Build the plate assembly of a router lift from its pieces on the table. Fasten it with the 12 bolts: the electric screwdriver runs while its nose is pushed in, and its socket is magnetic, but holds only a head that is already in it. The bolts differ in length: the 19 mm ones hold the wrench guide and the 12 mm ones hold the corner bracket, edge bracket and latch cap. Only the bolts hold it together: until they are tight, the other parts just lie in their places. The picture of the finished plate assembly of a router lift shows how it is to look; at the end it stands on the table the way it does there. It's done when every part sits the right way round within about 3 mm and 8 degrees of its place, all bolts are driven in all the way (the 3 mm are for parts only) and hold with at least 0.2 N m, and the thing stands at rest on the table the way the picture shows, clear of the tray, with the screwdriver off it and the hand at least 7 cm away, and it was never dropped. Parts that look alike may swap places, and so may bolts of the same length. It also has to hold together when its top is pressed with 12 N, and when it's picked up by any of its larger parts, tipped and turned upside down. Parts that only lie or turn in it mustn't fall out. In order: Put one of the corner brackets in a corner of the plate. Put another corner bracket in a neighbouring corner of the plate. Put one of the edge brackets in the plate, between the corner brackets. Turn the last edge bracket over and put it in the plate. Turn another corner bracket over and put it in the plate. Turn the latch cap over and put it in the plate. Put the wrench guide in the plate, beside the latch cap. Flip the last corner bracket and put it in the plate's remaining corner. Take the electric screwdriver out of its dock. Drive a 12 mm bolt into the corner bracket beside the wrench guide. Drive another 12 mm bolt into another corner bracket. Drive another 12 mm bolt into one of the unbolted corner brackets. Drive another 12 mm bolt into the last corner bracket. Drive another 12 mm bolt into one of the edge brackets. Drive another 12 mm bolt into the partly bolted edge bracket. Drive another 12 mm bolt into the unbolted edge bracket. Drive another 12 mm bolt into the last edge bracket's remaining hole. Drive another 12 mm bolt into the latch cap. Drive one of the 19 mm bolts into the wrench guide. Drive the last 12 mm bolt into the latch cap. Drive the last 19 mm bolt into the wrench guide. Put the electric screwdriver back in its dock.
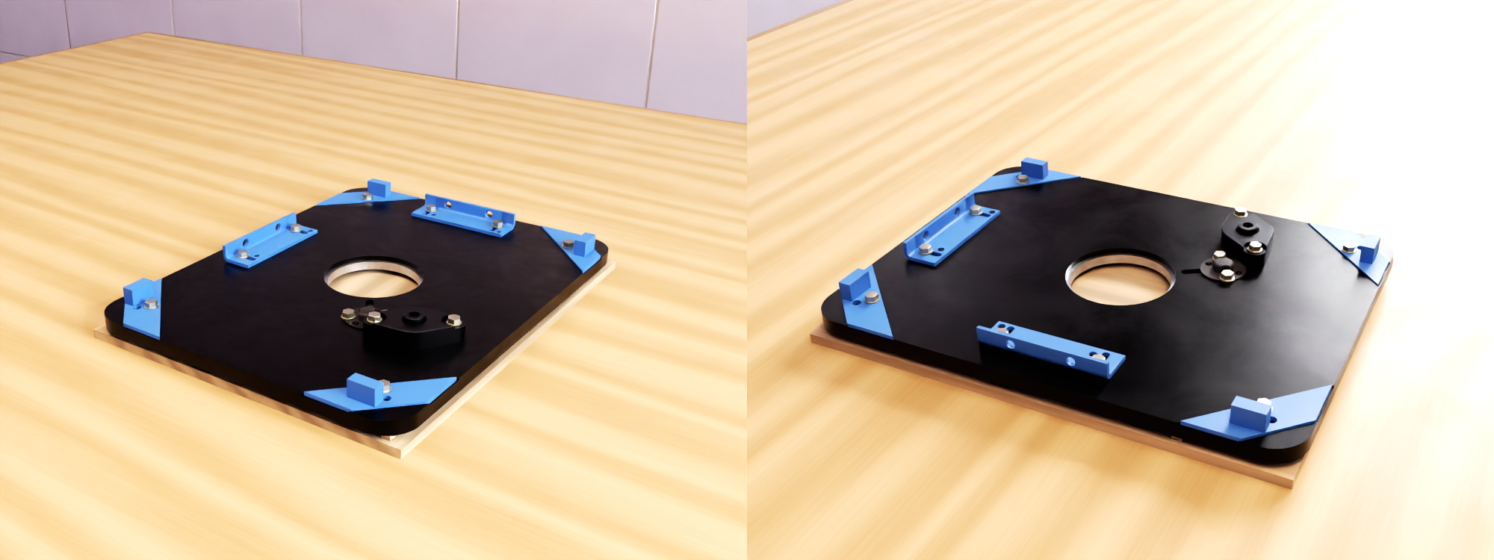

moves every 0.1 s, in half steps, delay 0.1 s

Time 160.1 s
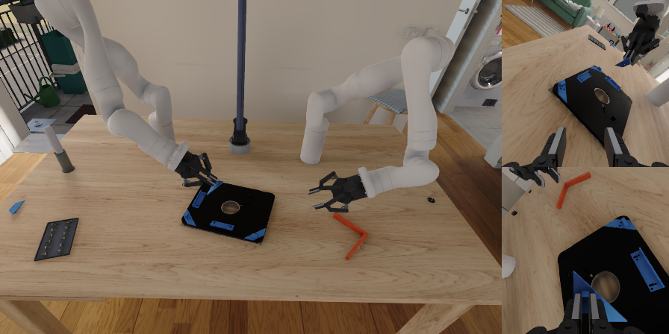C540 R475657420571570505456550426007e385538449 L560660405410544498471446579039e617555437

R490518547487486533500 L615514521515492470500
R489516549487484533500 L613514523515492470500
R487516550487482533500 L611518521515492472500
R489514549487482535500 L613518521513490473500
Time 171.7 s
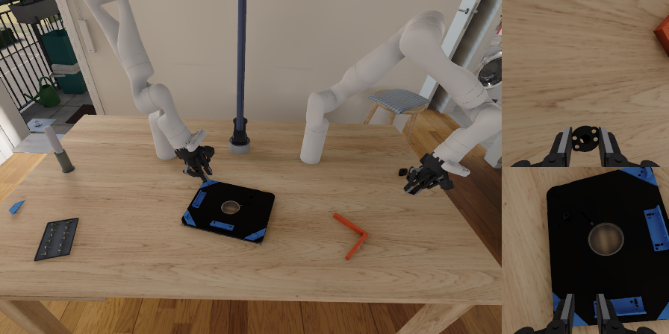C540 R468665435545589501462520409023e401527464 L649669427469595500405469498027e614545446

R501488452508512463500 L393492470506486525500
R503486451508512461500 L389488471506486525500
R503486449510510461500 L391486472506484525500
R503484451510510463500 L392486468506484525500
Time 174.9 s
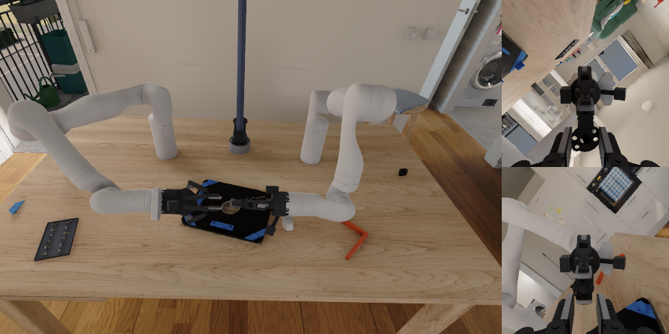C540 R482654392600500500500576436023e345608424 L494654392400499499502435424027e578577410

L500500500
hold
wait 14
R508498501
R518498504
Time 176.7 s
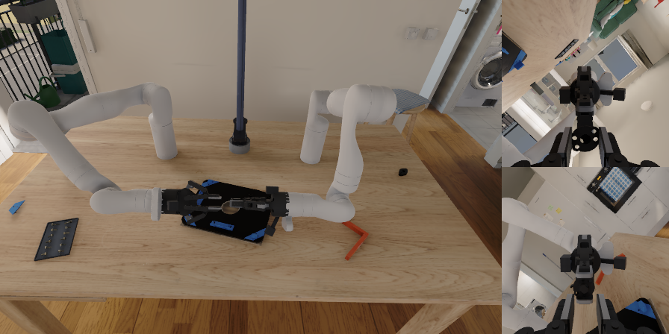C540 R482654392600500500500576436023e345608424 L494654392400499499502435424027e578578410

R525498506
R522500504
R518500500500502500500
R516500500
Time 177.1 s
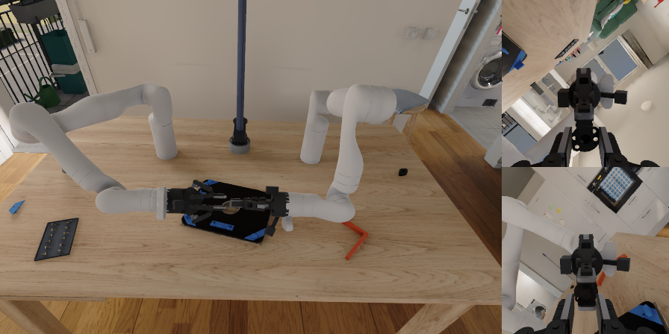C540 R486653393600500500500577436023e347609423 L494654392400499499502435424027e578578410

R512500499
R510500499
R506500497
R504500498
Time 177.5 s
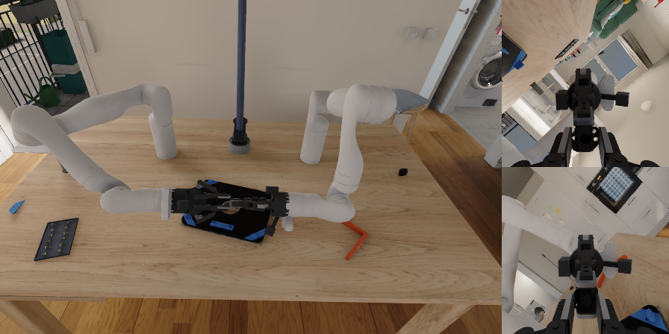C540 R489653393600500500500576436023e348610421 L494654392400499499502435424027e578578410

R502500500
R502500500
hold
R500500500500500500477
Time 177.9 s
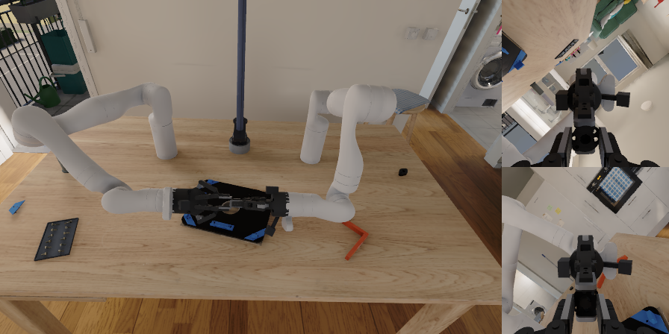C540 R489653392600500500500576436023e349611421 L494654392400499499502435424027e578578410

hold
hold
hold
hold
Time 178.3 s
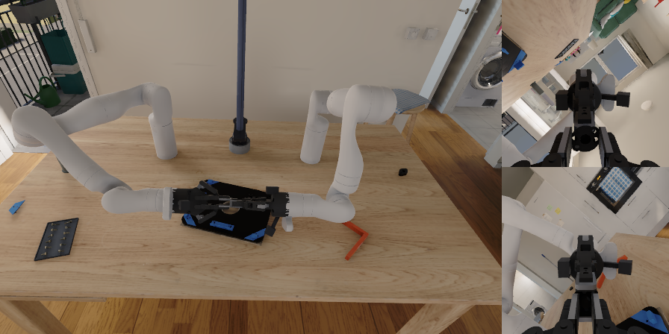C540 R489653392600500500500577436012e349611421 L494654392400499499502435424027e578578410

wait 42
L500500500500500500514
L500500500500500500512
hold
hold
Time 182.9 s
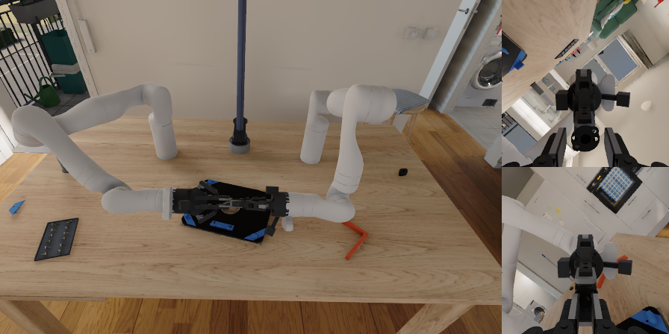C540 R489653392600500500500576436012e349611421 L494654392400499499502435424041e578578410

hold
R488500501 L512500499
R470502503 L528500499
R462504506497500508500 L556502499502498498500
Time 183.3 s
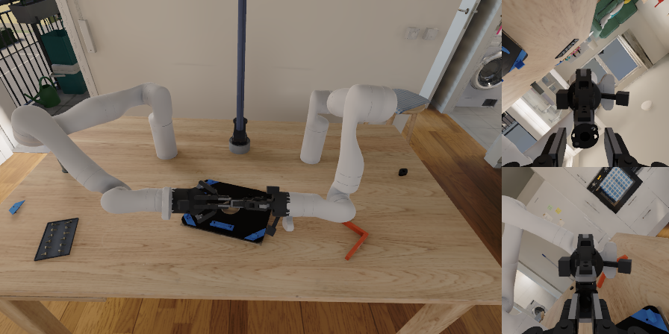C540 R488653393600500500500577436012e348610421 L496654392400499499502435424039e578578410

R471508517494498521500 L579504502505498493507
R490508523493498531500 L599510503511498487500e544476516
R508514521491498535500 L605512504516500482500
R521514526492496537500 L609510502522500478500
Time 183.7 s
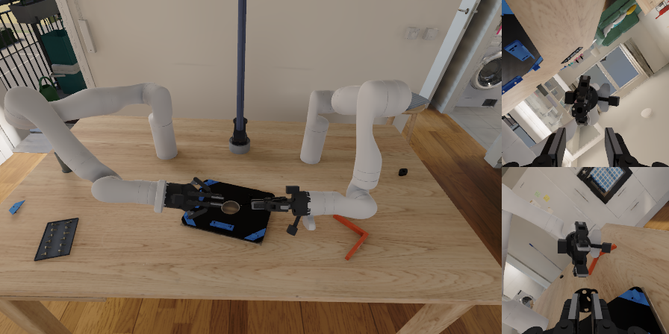C540 R484656396598518500487572432012e349593426 L516656393400507497498441419045e588573413

R521514530492498539500 L606508500524498474500
R519514530492498539500 L603508504524496474500
R523514530492496539500 L603510510524496474500e515460529
R523514528494496539500 L606510516524496474500
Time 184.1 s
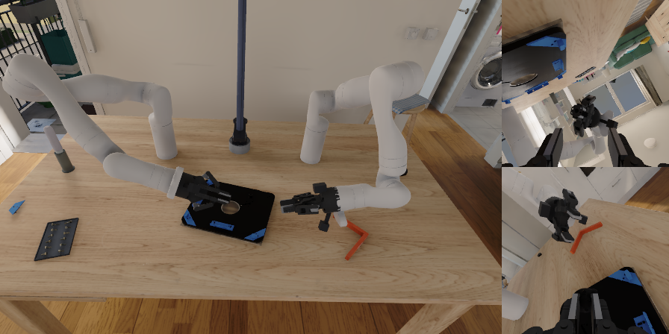C540 R488659402591541500472564428012e358577427 L535657393403523497492454411046e593566419

R521514526494496539500 L608508520524494474500
R519514528492496537500 L607512524523492472500
R519514526492494537500 L605514528521492472500
R519514528494494539500 L603514530522492474500e506478520
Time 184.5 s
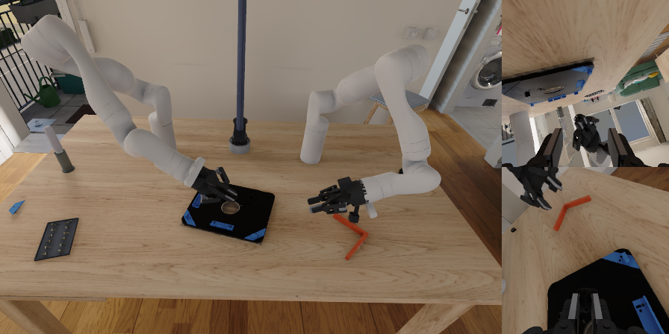C540 R492662409575566500458548423012e386550434 L560660399410544497490474404046e598557426

R521514526494494539500 L607516530522490474500
R520512524494494539500 L602514532522490474500
R518510522496494537500 L596516537520488474500
R518506522495494535500 L590514540518488476500
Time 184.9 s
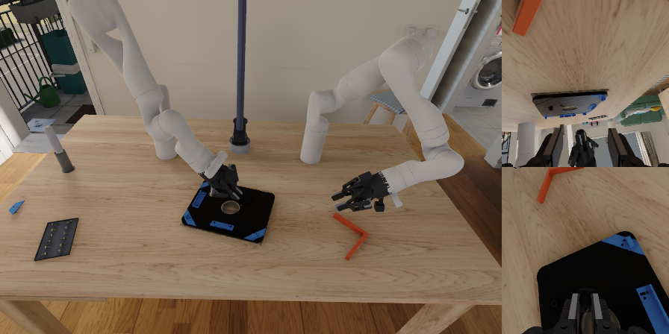C540 R496665413558582501451535420012e408539443 L579663405419558498494488401046e599555429

R516508525495494535500 L586512542518488476500
R516508525496492537500 L584508542516488476500
R516510525497492536500 L589508544516486476500e499486514
R516514525497492536500 L593512549516486476500
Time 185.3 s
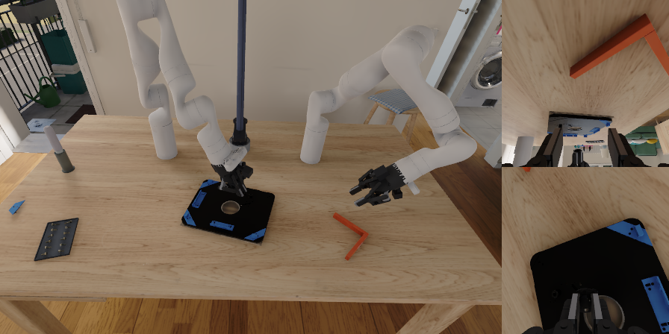C540 R500667419534594501448519417012e436533457 L600665415431572498505501400046e601551433

R517516527498492538500 L594514555516486474500
R519522528498492538500 L594516561514484475500
R516544525497492536500 L589512564514482475500
R510568519497492532500 L587510566514482475500
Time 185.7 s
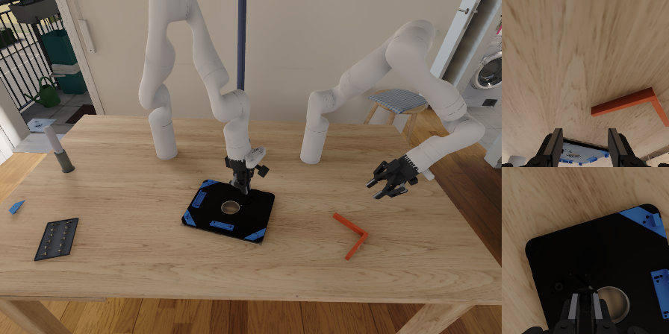C540 R503670423512599501449507414012e450535463 L618668426443582498516508402046e603549436

R503574514498496520500 L583506564512482475500e501492510
R501560508499498508500 L585506566512482475500
R500542502500500502500 L583504566510482475500
R500530502 L583504568510482477500
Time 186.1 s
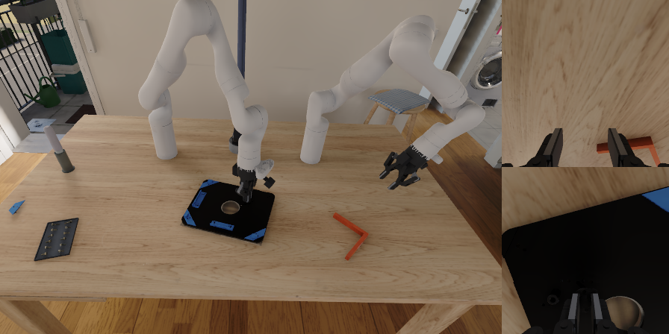C540 R504683426500600500451500413012e465544463 L635669440459591498531512406046e605547438

R500518500 L581506573508482477500
R500510500 L578510575508482477500
L576510575506480477500
R500502500 L574510575506480477500
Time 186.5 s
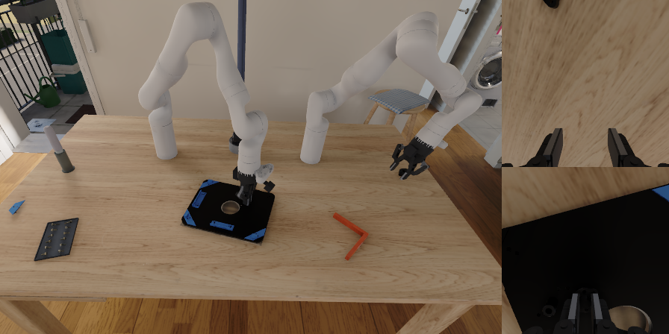C540 R504686426500600500451500413012e467546461 L652670456474597499546511412046e609546442

L574508581506480475500
L572508583504482478500e528500515
L570514582504482478500
L563528572504484480500
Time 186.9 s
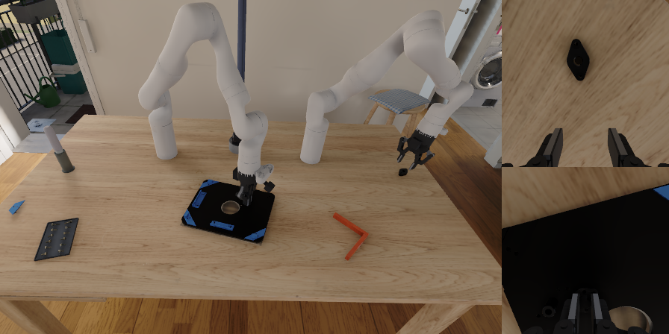C540 R504686426500600500451500413012e467546461 L667672473490599499559505419046e616546446

L547548554502488484500
L528564538501492490500
L512562517
L504548504
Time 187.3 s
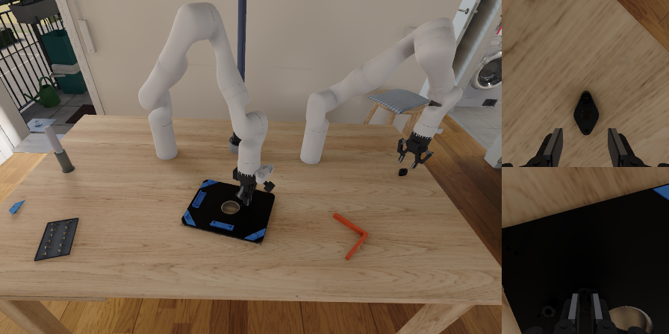C540 R504686426500600500451500413012e467546461 L676682484499600500566501425046e626550448

L500536496
L500526498
L500518500
L500514500
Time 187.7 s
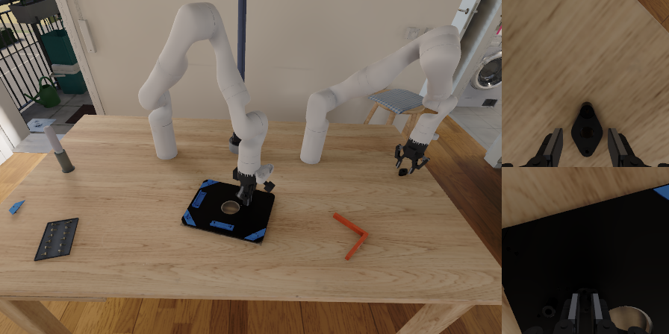C540 R504686426500600500451500413012e467546461 L677689484499600500566500425046e631554448

L500510500
L500506498
L500504500
L500504500
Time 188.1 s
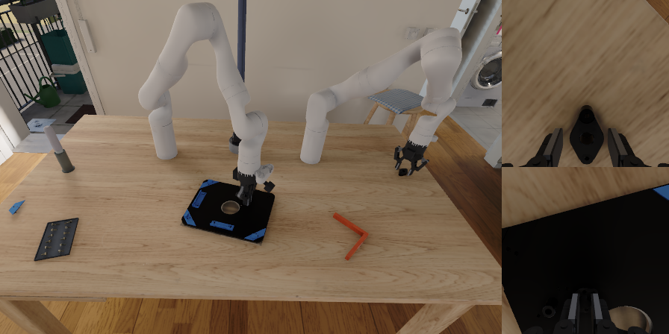C540 R504686426500600500451500413012e467546461 L677691484500600500566500424046e633556448

hold
hold
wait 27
L500500500500500500460
R502500500 L500500500500500500460
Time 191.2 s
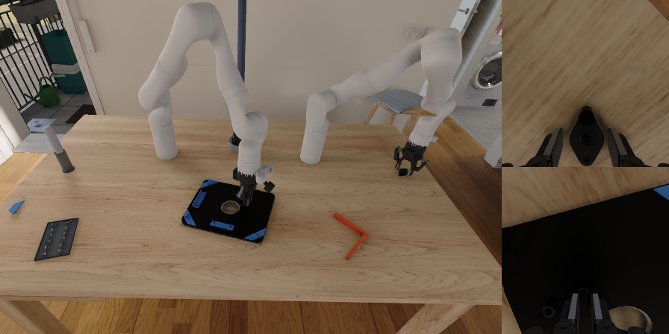C540 R504686426500600500451500413012e467546461 L677691484500600500566500425046e633556448

R502502500 L500500500500500500460
R502504500 L500502502502500500490
R500504502 L500500500500500500490
R500504500 L500500500500500500490
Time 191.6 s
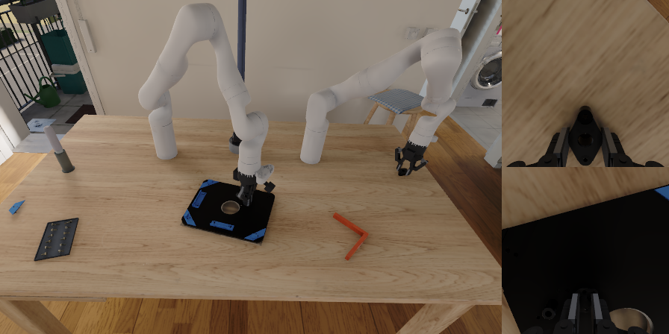C540 R504687426500600500451500413012e467546460 L677691484500600500565501424032e633556448

hold
hold
R500500500
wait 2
R498498498
hold
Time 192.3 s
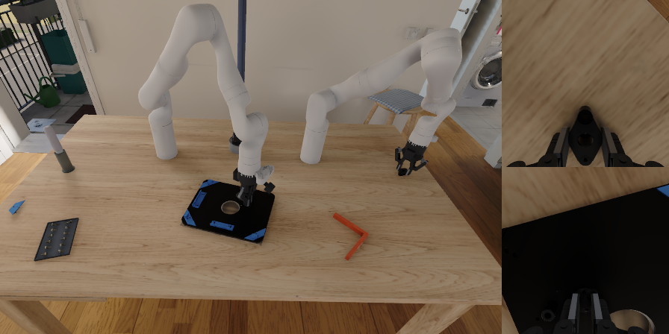C540 R504687426500600500451500413012e467547460 L677691484500600500566500425032e633556448

hold
R500500500
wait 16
R502498502
hold
R500500500
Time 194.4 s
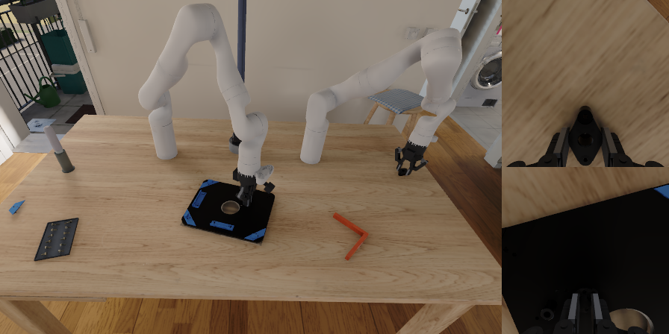C540 R504687426500600500451500413012e467546460 L677691484500600500566500424032e633556448

R500504500
R500504502
hold
R500500500
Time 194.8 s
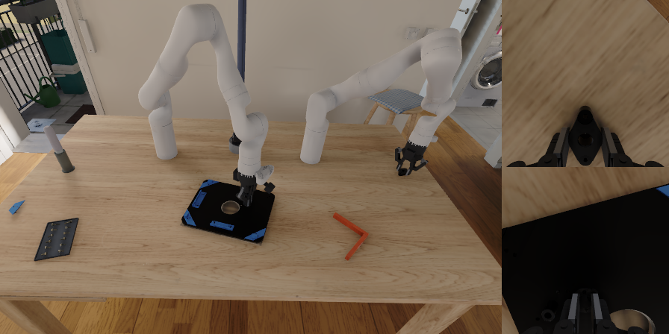C540 R504688426500600500451500413012e467547460 L677691484500600500566500424032e633556448

hold
R498500500
R498500498
hold
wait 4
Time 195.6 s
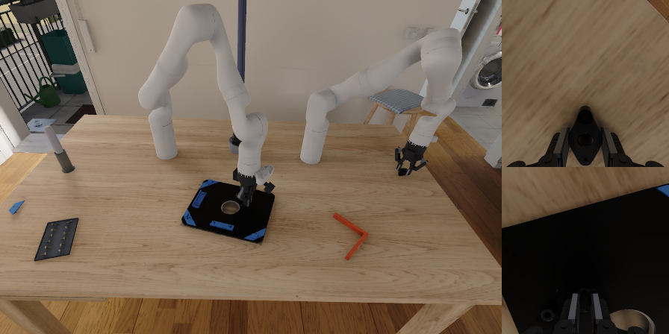C540 R504688426500600500451500413012e467547460 L677691484500600500566500424032e633556448

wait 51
R498500500498500500514
R498500500498500500508
hold
R502498500
hold
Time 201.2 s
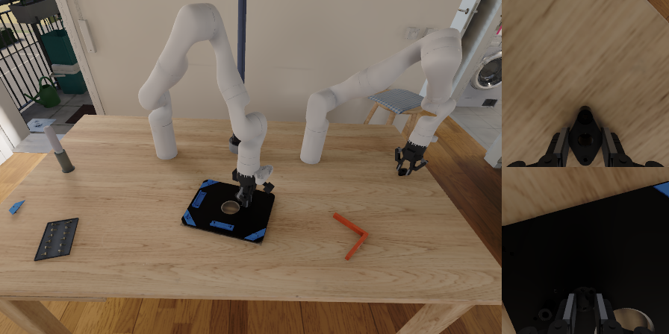C540 R504688426500600499451499413020e467546461 L677691484500600500566500424032e633556448

R500486500 L500486500
R498470500 L500468500
R492440499500502500500 L499442492e458470498
R480420496500504502512 L490426481500504500500
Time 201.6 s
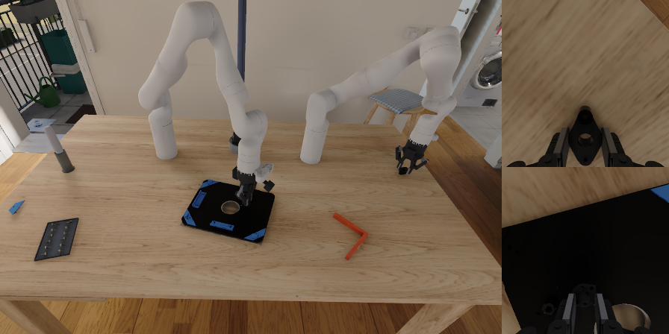C540 R504684426500600499451499413020e466545462 L677688484500600500566500425032e631554448

R451424489500506502500 L478426456500512500500
R416450482500510502500e445462517 L462442435502520502500
R393476476500512504500 L450464418502524502500
R391490476500512502500 L445482413500526500500
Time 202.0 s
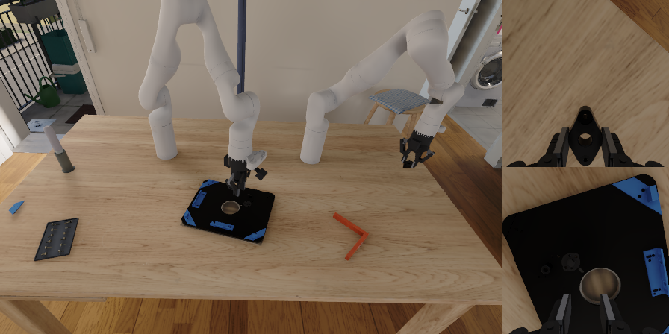C540 R494671424499600499447498415032e456536467 L672674476500600500560500420032e616545447

R389500479500514504500 L443494409500528500500e425488477
R389506479500514504500 L441498407500530500500
R394504480500514502500 L439498409500530500500
R390504484500514502500 L435496414500530500500
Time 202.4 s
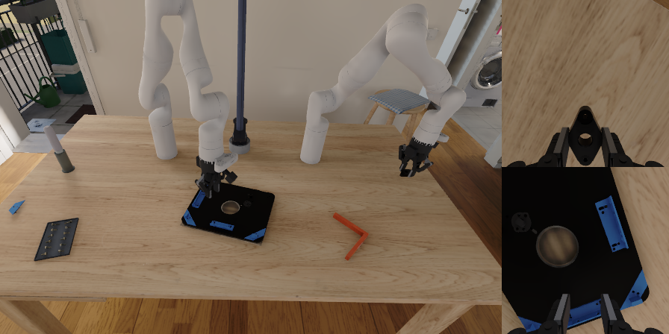C540 R471670419497600499440497420032e445532466 L660672457500600500542500409032e600542443

R392500482498514502500 L428496419500530500500
R390500483498514504500 L424496423500532500500
R390498481498514504500 L420496425500532500500
R392498484498514504500 L421492427500532500500e432494505
